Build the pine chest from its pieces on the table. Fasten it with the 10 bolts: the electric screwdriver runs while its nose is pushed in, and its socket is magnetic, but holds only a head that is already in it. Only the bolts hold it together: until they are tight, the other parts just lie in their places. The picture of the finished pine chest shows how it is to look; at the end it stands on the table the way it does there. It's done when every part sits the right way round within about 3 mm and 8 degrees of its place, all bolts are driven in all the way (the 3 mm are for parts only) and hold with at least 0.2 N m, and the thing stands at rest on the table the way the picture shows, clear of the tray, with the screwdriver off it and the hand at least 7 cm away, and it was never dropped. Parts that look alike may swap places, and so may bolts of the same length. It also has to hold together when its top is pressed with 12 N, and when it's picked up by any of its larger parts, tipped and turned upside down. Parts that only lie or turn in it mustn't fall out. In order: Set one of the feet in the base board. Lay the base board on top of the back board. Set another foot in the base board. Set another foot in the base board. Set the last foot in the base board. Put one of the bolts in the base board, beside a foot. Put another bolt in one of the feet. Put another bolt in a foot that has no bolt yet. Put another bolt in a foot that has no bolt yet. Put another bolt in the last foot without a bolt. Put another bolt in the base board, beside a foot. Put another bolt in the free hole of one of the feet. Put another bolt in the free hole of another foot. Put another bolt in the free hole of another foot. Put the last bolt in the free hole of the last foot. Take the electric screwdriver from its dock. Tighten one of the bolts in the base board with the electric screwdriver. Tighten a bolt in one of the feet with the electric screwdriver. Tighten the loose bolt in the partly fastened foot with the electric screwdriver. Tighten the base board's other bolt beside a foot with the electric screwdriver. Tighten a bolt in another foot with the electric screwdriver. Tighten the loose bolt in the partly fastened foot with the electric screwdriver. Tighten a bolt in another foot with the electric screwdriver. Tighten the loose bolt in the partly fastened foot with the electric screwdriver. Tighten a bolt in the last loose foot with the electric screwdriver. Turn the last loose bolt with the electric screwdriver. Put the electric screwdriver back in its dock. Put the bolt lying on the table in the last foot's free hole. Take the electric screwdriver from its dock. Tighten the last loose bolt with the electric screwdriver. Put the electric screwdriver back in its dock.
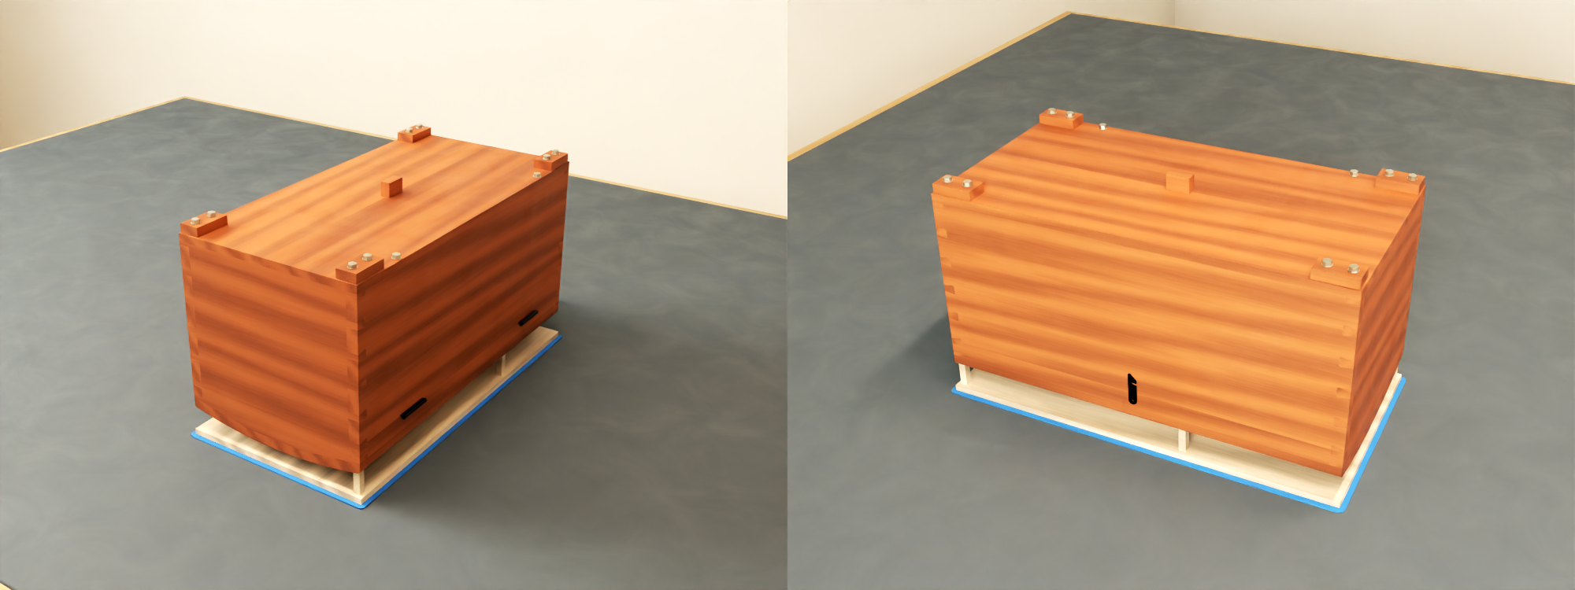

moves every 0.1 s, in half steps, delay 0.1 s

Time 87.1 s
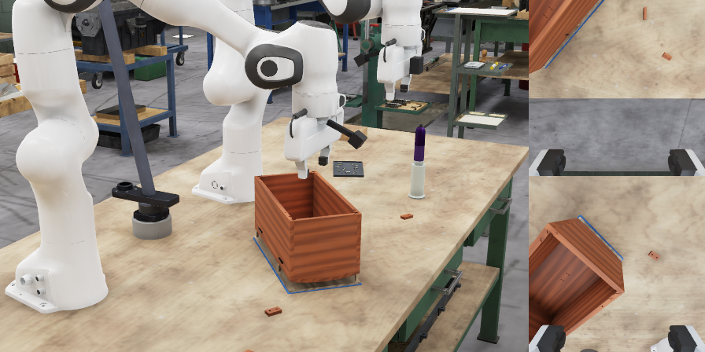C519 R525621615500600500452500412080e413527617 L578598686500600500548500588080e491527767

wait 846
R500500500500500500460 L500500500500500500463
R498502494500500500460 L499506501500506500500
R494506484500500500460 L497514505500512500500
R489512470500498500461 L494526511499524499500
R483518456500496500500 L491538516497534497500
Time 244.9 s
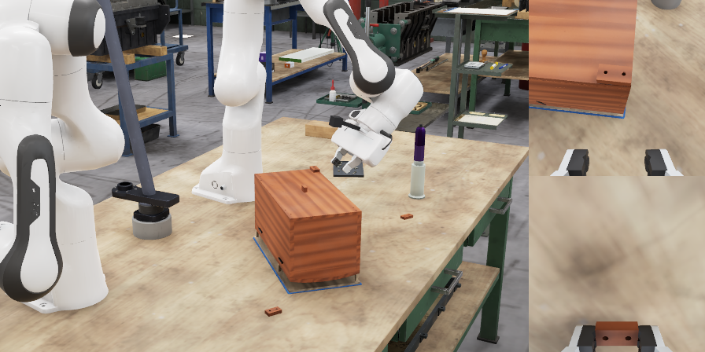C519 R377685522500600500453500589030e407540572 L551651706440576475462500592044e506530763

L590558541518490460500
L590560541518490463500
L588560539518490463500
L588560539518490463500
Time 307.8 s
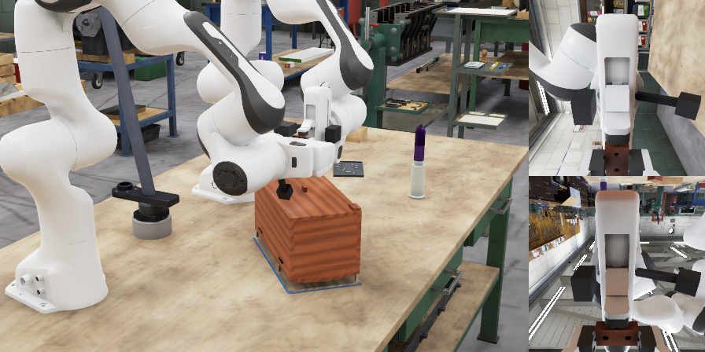C519 R520611638548500588412500548030e413527616 L520611637452500412500600500016e496529755

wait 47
R500500500500500500514
R500500500500500500511
hold
hold
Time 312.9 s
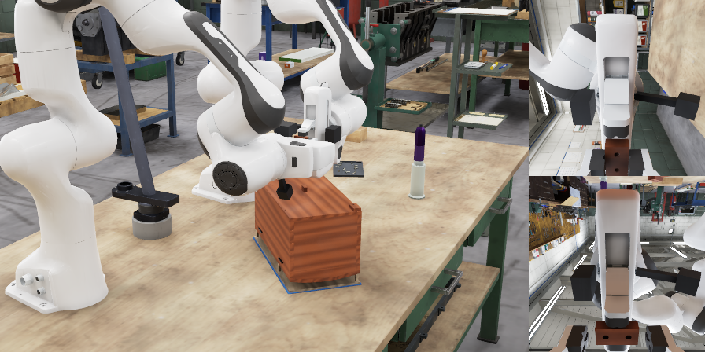C519 R520611638548500588412500548043e413527616 L520611637452500412500600500016e496529755

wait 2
R499500499
R496500496
R494500490
R491500481499498501500 L503500503
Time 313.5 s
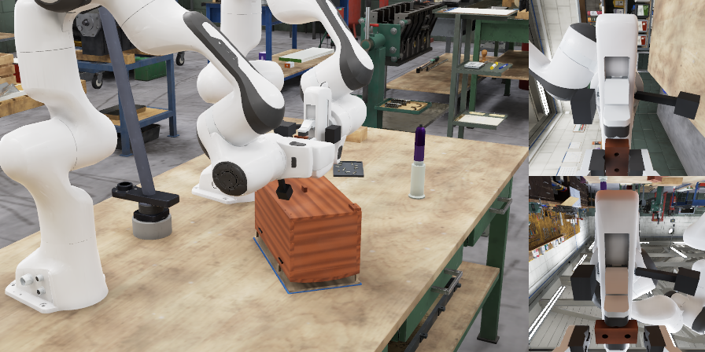C519 R520611637548500588412500548041e412527616 L520611637452500412500600500016e496529755

R483500469493492504500 L504500504501502499500
R474502456487486506500 L504502504506502498500
R464504441478480509500 L500508500510506494500
R456506427470472511500 L498518494521512487500
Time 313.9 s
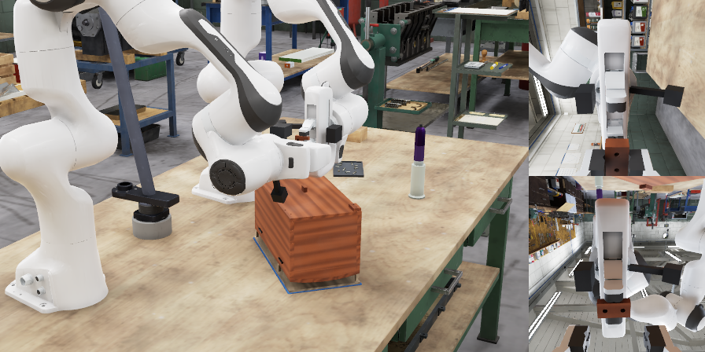C519 R515611630542507591409500542041e411527615 L520611638451503413501600503016e496529755

R451508418462464512500 L495528486531520481500
R446510409454456511500 L493534477540526473500
R440512403447452510500 L491544468547530463500
R441512397443450505500 L488550460554536452500
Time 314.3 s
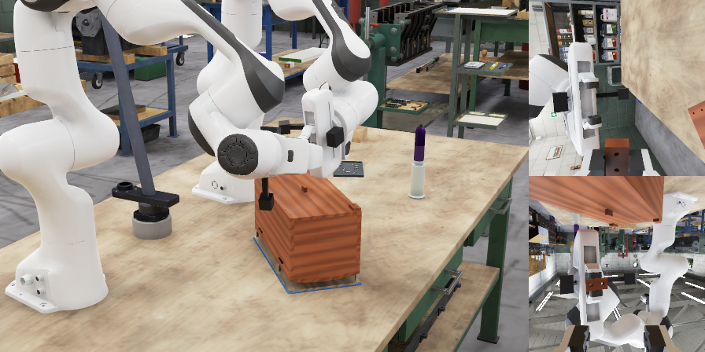C519 R504613612515537592401501516041e410527613 L519618634441531426519595525016e497531750

R439512396442448501500 L486554457553538445500
R439510396441448497500 L486554457550540439500
R439510396441450491500e484496527 L488554460545540436500e488528436
R439510396444450485500 L489552464541538434500
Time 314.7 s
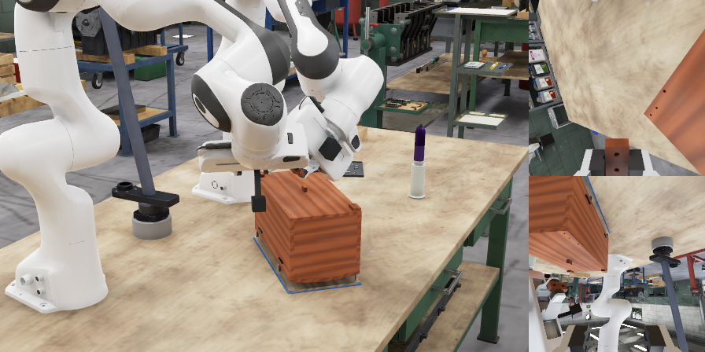C519 R491615591487571569402501480041e408527614 L517629625447577464563564544016e497536738

R442510396446448481500 L493548471535536434500
R444508395448450477500 L496544477528532441500
R446508398449452473500 L497538484520528450500
R452508407455454470500 L499534490514522461500
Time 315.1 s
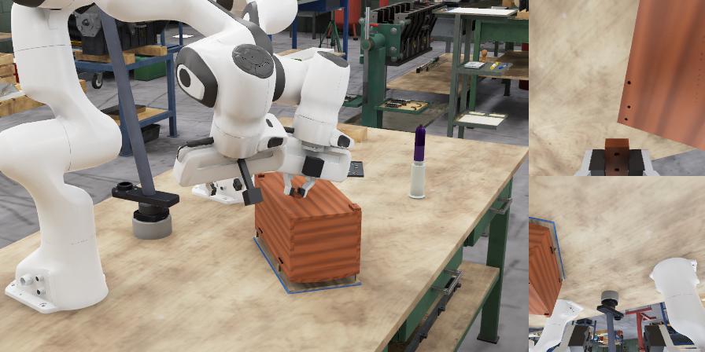C519 R479617569481593532416501447041e401526624 L516638620482598494592519534016e492542727

R459506421462460472500 L499526496509514474500
R466504434470468476500 L500520500505508485500
R475502450477476480500 L500512500502504493500
R484502466485484486500
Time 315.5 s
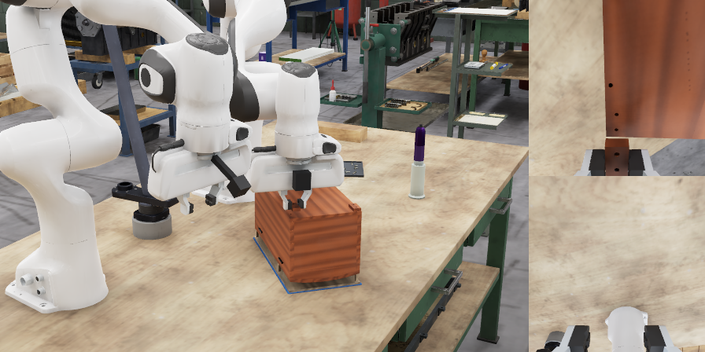C519 R471619553495600506433501426041e393527631 L516643619499600500597501526016e490543725

R491502481491492492500 L501504501
R495502491495496497500 L501502501500500500500
R499500499
hold
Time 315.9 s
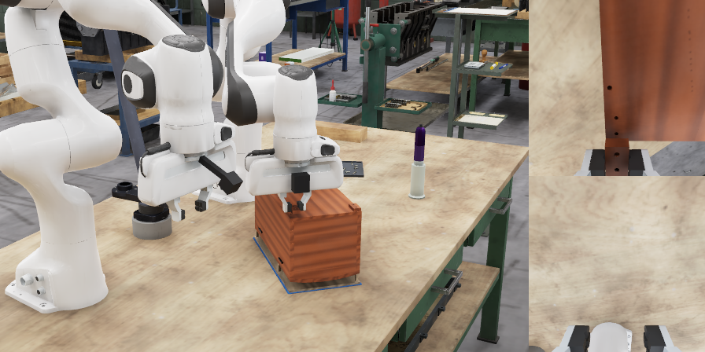C519 R469619549499600500438500422041e392527632 L516644619500600500597500525016e490544724

hold
hold
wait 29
L499502501
L498504504
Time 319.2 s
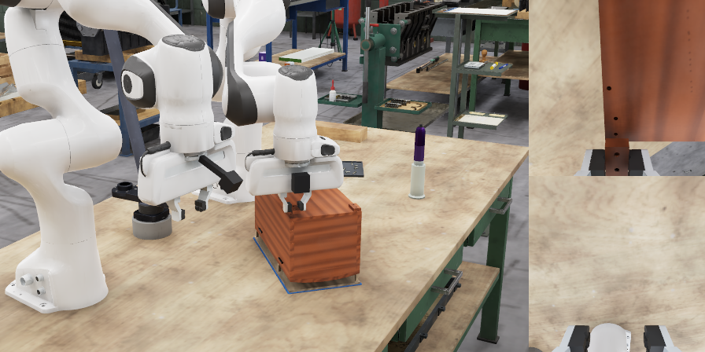C519 R469619549499600500438499422041e392527632 L516644619500600500597500526016e490544724

L497506508
L497508511
L497510511
L497510508
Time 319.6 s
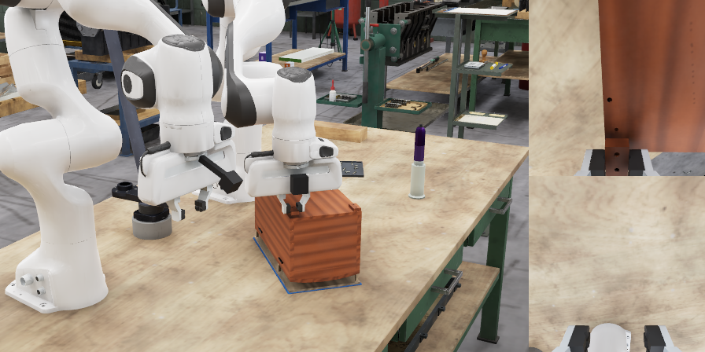C519 R469619549499600500438499422041e392527632 L515646621500600500597500525016e490543725

L498510507
L498508504
L499506501
L500504500
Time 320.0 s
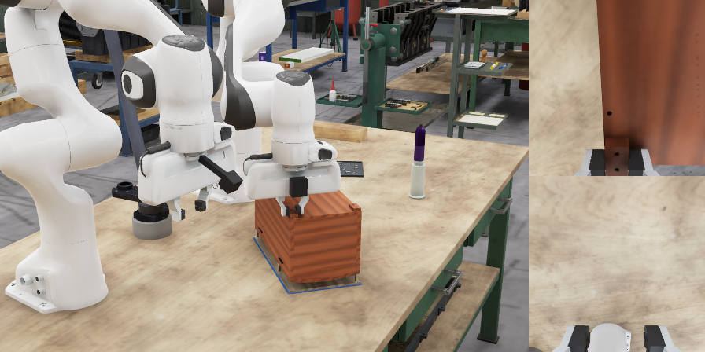C519 R469619549499600500438499422041e392527632 L515648622500600500597500525016e490543725

hold
L500502500
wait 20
L500502500500500500515
L500502500500500500511
hold
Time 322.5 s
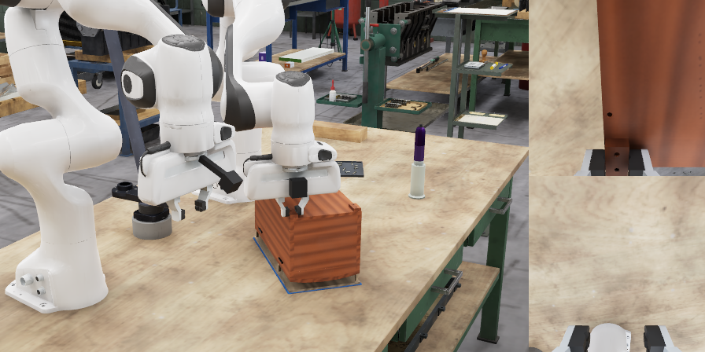C519 R469619549499600500438499422041e392527632 L515648622500600500597500526029e490543725

hold
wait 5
L500496500
L501492501
L503482503
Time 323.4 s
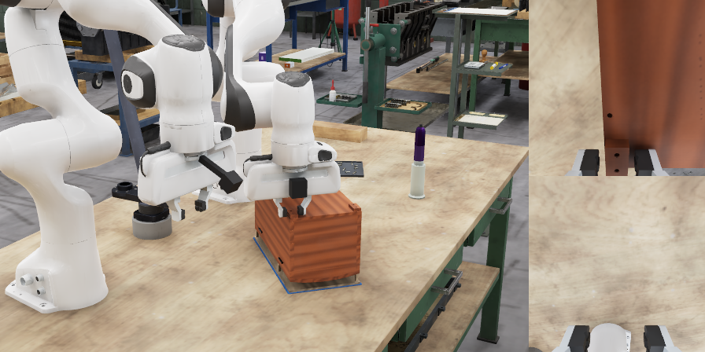C519 R469619549499600500438499422041e392527632 L515647622500600500597500525027e490543726

L505476506500500500481
L513466512500502500500
L524458521500504500500
L536454535500504500500
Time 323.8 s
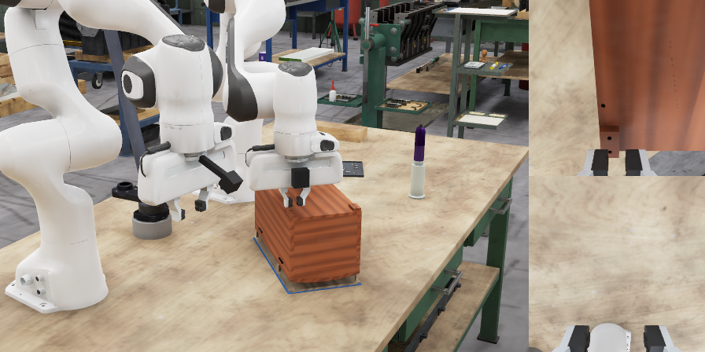C519 R469619549499600500438499422041e392527632 L517641625500600500597500524006e490540730

L544458549500504500500
L554468564501504501500
L561476574501506501500
L562490584500506500500
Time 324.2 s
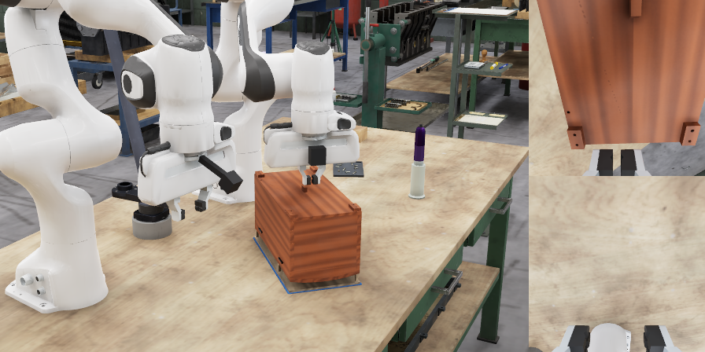C519 R469619549499600500438499422041e392527632 L528633637499600500598501520006e492534740

L560500591501504499500
L558510595501504499500
L555514598
L551516602501502501500
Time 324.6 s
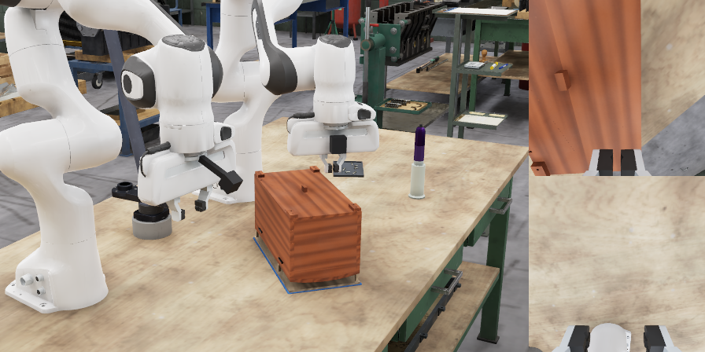C519 R469619549499600500438499422041e392527632 L541635657500600500599500517006e494530753

L549518603501502501500
L545520605500504500500
L541522606
L536524604501502499500
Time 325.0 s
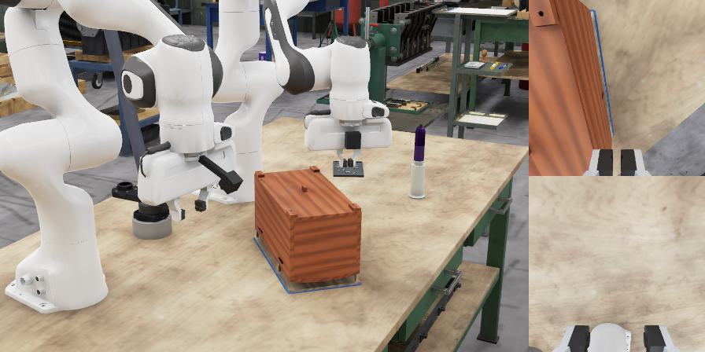C519 R469619549499600500438499422041e392527632 L550639679500600500599500514006e494527764

L534526604
L532526605501502501500e501496550
L529524608501502501500
L528526609500502500500
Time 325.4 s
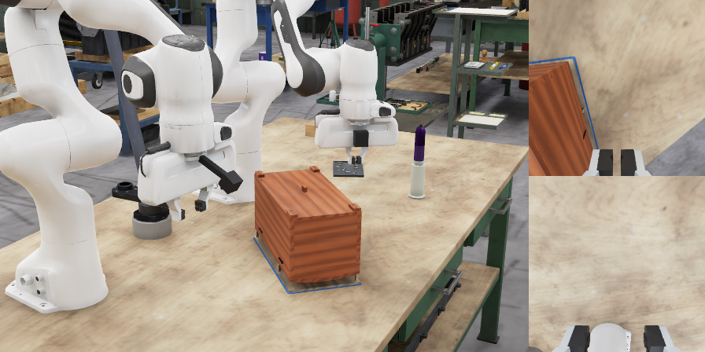C519 R469619549499600500438499422041e392527632 L557644702499600500599501513006e493526775

L526526608501502499500
L525526609501502499500
L522526606
L519526609500502500500
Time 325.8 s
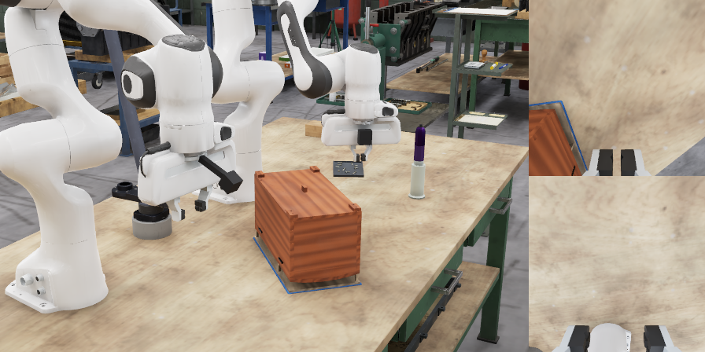C519 R469619549499600500438499422041e392527632 L563650724500600500599500511006e491527783

L516526609
L515524610503502500500
L513524611503502500500
L513524611
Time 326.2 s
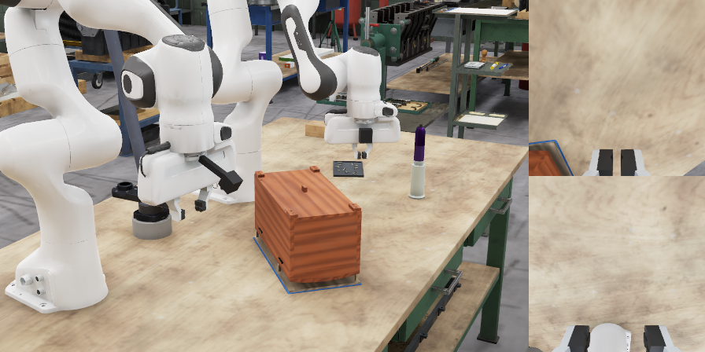C519 R469619549499600500438499422041e392527632 L566655748500600500600500508006e489527789

L512526613501502499500
L509524612
L505522614
L503522612501500501500e506502510
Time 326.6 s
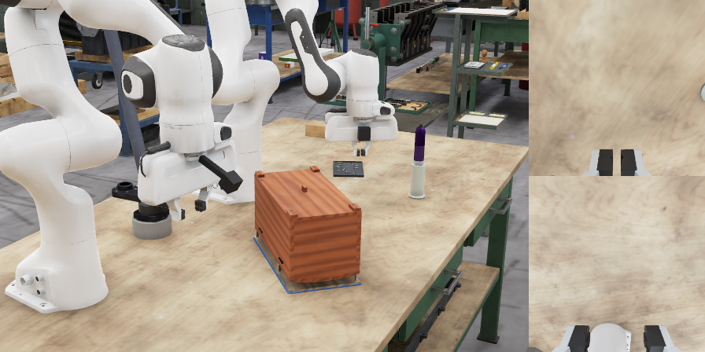C519 R469619549499600500438499422041e392527632 L568660771500600499600500507006e488528792

L505522614501502501500
L503520615
L500518615501502499500
L500516615
